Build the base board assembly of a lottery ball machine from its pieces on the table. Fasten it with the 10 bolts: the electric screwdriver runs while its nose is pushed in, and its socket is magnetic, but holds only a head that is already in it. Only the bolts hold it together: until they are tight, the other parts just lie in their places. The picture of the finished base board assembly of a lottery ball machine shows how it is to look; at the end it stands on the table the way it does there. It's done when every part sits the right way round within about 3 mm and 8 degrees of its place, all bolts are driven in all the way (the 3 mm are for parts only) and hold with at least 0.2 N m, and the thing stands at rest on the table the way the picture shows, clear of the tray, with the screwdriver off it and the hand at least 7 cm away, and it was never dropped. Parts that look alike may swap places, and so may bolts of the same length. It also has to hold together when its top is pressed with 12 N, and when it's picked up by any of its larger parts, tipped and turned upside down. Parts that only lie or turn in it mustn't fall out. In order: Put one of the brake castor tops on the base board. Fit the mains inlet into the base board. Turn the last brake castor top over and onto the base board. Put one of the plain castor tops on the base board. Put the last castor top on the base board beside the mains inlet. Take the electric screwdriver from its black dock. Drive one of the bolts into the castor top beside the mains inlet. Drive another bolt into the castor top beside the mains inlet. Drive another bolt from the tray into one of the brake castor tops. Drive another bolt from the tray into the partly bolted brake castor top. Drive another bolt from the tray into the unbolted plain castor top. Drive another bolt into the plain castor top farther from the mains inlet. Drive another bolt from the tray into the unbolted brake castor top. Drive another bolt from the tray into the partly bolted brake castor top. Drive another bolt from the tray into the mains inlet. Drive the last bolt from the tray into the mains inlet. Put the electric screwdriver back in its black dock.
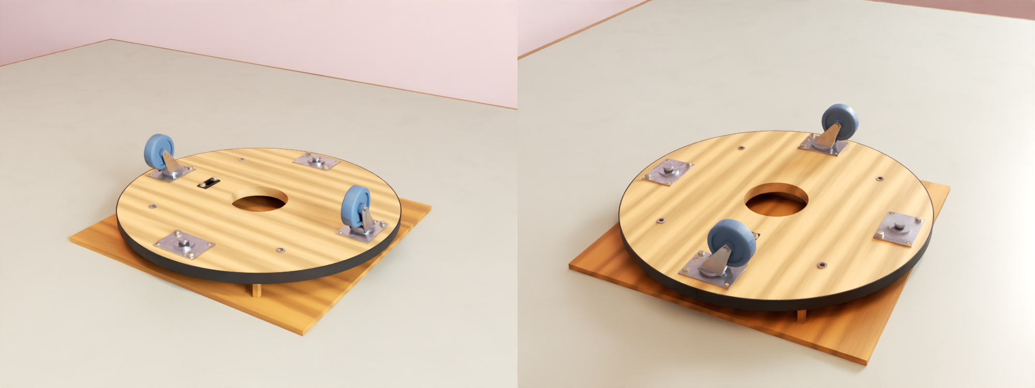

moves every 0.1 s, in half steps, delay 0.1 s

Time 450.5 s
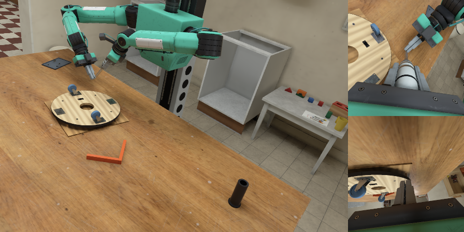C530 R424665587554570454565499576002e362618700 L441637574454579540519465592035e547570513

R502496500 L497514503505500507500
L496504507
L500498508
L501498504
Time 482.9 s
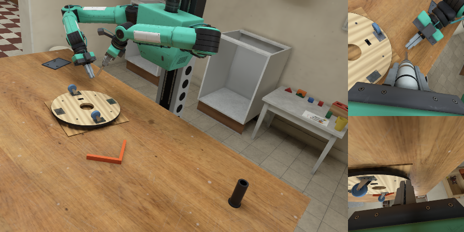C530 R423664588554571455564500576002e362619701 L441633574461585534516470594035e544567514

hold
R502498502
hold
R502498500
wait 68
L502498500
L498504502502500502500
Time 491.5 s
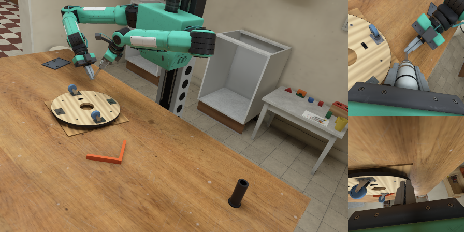C530 R424665587554571454565499576002e362619700 L438638576458583536517468593035e541570514

L498498502
L500500500
L504502499500502502500
L504502501490522510500
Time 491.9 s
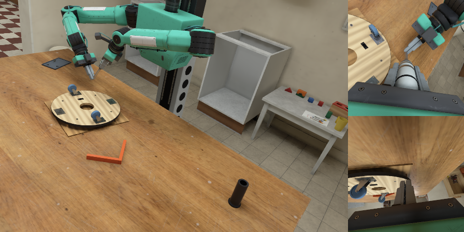C530 R424665587554571454565499576002e362619700 L437638576458583536517468593035e540570514

L500502502475550519500
L498502502468564526500
L498502502467568528500e495526495
L500500500467568530500
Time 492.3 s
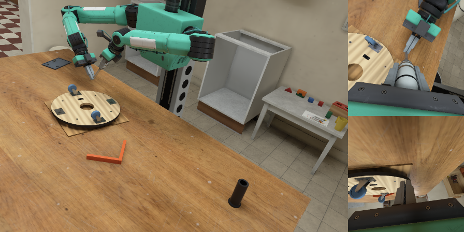C530 R424665587554571454565499576001e362619700 L437639576459583537548486586035e541574513

R504494501 L500498500467568530500
L500498500467568528500
L500498502467566528500
L500500502483534515500
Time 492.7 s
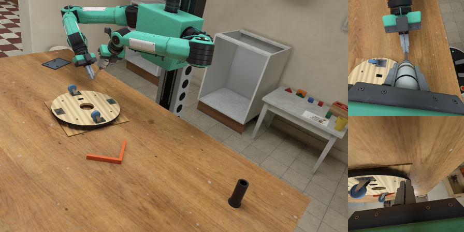C530 R424665587554571454565499576001e362620700 L437638575460583537587522545035e541581511

L502500502502494498500e496494501
L502500502508484493500
L502498502503492497500
hold
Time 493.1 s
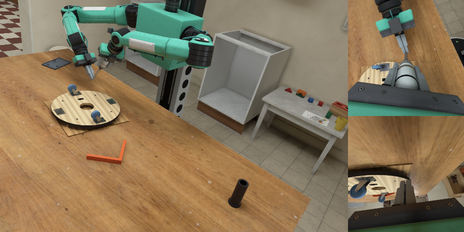C530 R424665587554571454565499576002e362619700 L437638575459583537588524542035e540580511

hold
hold
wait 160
R502498500500500500514
R502498500500500500512
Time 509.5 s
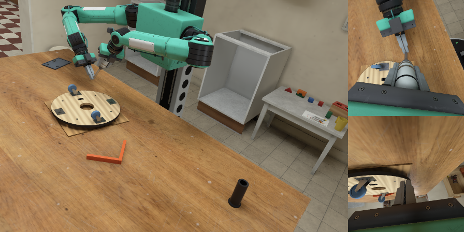C530 R424665587554571454565499576002e362619700 L437638575460584537587523543035e540579511

hold
hold
hold
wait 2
R496492507 L508486493
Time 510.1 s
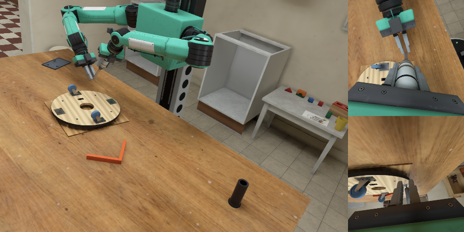C530 R424665587554571454565499576014e362619700 L437639576460584537587523543035e540579511

R486484516 L515476487500498500500
R469482528501498504500 L519472469499496496500
R453486539504496509500 L521474447496492489500
R433494547505494515500 L523478423494486480500
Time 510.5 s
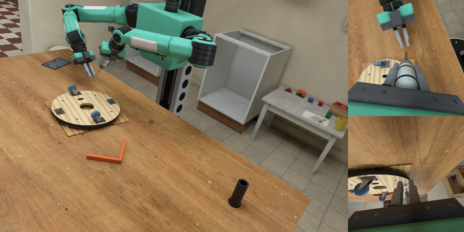C530 R420663591554571455565500576014e363617704 L439635572460584536587522544035e544578511

R421500555508494518503 L524482409491482476500
R416500560510492522500 L526486399488478471500e508468510
R413500561511490525495e506472540 L527488395484474468500
R409502562513488527500 L525488393482472468500
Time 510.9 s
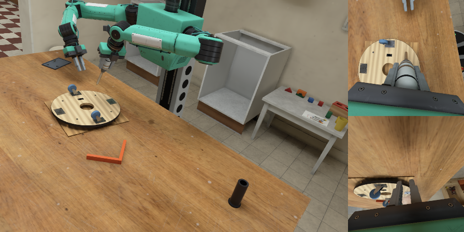C530 R401662604544582462560505580013e365611718 L444632550474594524583508556035e548571513

R409506562515486528500 L523492392480472469500
R411508563516486528500 L524500397481474473500
R411508561516486528500 L523510403482476478500e480484506
R412506559516486528500 L519524422485482483500
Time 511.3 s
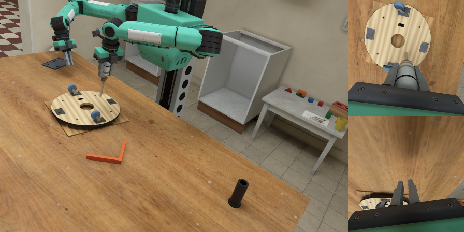C530 R384664616531591474551507586012e366608724 L448631530490599510572500569035e546568514

R411508561517486526503 L514534444490488488500
R411512563517488524500 L508534471495494495500
R409514562517488524494 L504526491
R411518561516488522500 L502512500
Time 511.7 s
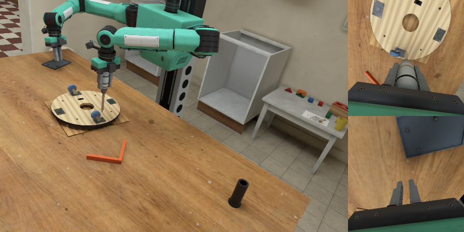C530 R364666629516598487541505591015e368606729 L451638517499600502565499576035e544568514

R419522554513490517500e502494509
R433528545511492515500 Le494498501
R450530534508494512500
R473530521 L504496501
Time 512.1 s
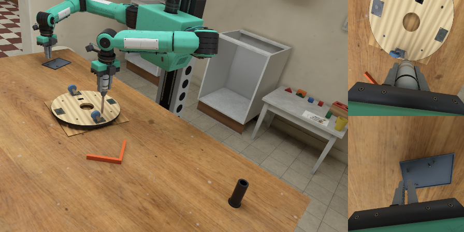C530 R346671641503600498533501594007e369605732 L451640517499600502565499576035e544569514

R492526510 L504500501
R500512502
R504504501
hold
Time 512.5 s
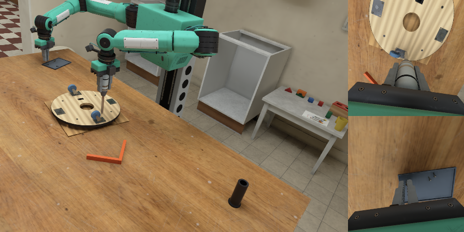C530 R342677644501600499532500595007e370605732 L451640517499600502565499576035e544569514

hold
hold
hold
hold
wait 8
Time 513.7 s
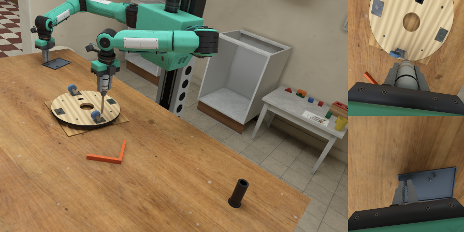C530 R342677644501600499532500595007e370605732 L451640517499600502565499576035e544569514

hold
hold
hold
hold
hold
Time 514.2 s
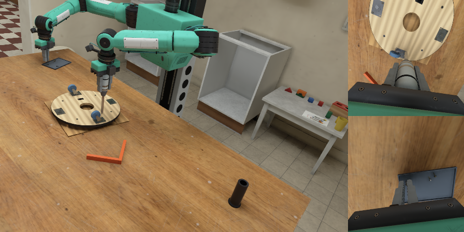C530 R342677644501600499532500595007e370605732 L451640517499600502565499576035e544569514

hold
hold
hold
hold
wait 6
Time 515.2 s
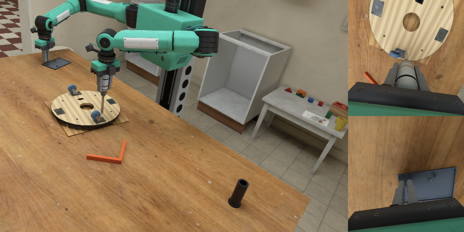C530 R342677644501600499532500595007e370605732 L451640517499600502565499576035e544569514

hold
hold
R502500498500498500500 L504502499498500500500
R504508499500496500500 L507512495
R504518499500494500503 L507518495
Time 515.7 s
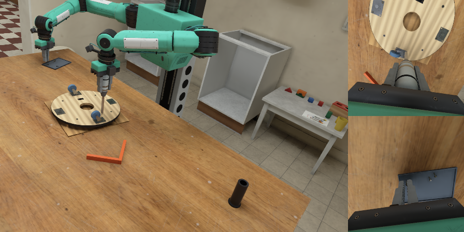C530 R342678644501600499531500595007e369605732 L451641517499600501565500576035e544569514

R504522499500494502503 L505516497
R502520500500496502503 L502510498
R502514502500498500497 L500502498
R502508500
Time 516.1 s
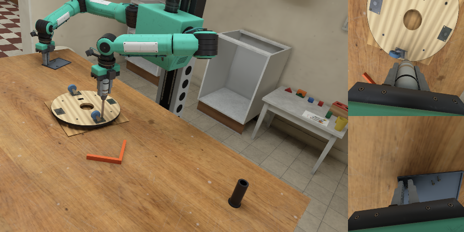C530 R343682644500600499528501596010e369606731 L451644516499600501565499576035e543571513

L504498501
L503498503
L502496502
L498496502
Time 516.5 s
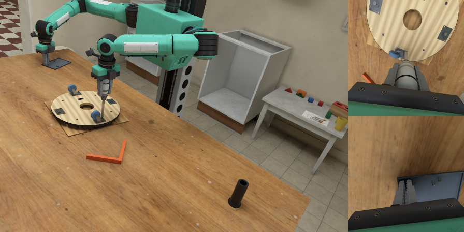C530 R343683644501600500528500596004e369607731 L451644516499600501565500576035e544571513

L500496498
hold
L504498501
L503498503
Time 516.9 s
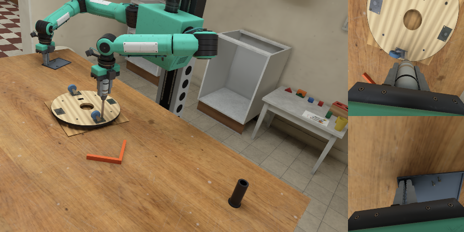C530 R343683644501600500528500596004e369607731 L451644516499600501565499576035e543571513

hold
L500496500
hold
hold
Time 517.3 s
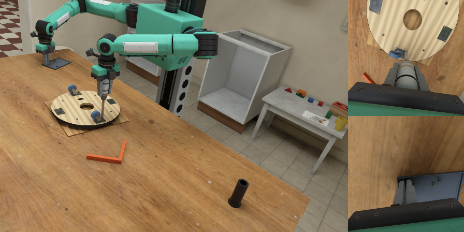C530 R343683644501600500528500596004e369607731 L451644516499600501565500576035e543571513

hold
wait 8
R502500500500500500495 L502498500
L502500498
L502500498
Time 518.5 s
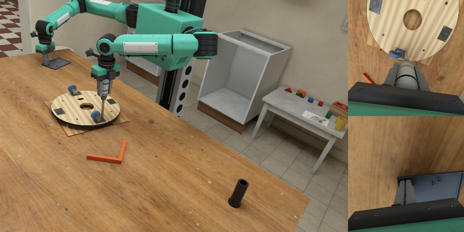C530 R343683644501600500528500596002e369607731 L451645516500600501565500576035e543571513

L500500498
L500500498
L504500501
L506498501
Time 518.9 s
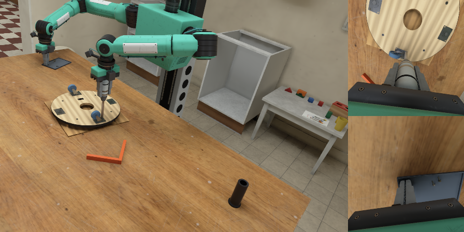C530 R343683644501600500528500596002e369607731 L451645516500600502565499576035e543572513

L502498502
hold
L500502500
L502504498
